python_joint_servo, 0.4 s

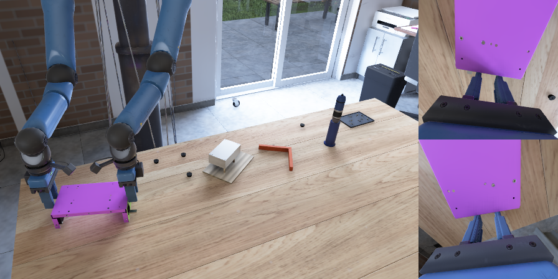R joints 3 25 64 -2 -89 87, 580 -252 825, 0 -3 -100, 100 -1 0, 30. L joints -24 36 44 -1 -81 114, 583 -3 823, 0 3 -100, -100 1 0, 30. Torso joints 745. Base. Camera 1356 136 1547, -82 11 -56, 13 99 0
right.servo_j([0.058, 0.428, 1.117, -0.028, -1.547, 1.527])
right.gripper.move(0.030)
left.servo_j([-0.418, 0.630, 0.772, -0.019, -1.416, 1.982])
left.gripper.move(0.030)
torso.move(0.745)
base.move(0.000, 0.000, 0.000)

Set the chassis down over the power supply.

right.servo_j([0.051, 0.419, 1.272, 0.000, -1.694, 1.534])
left.servo_j([-0.427, 0.597, 0.981, 0.004, -1.576, 1.987])
